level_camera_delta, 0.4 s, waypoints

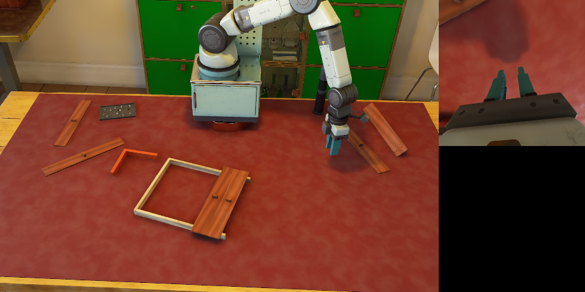R 393 1049 1238, 0 100 0, 17 -1 -98, 28. Camera 1129, 0 64 77, 100 1 0

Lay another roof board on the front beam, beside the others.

R628512595500482499500
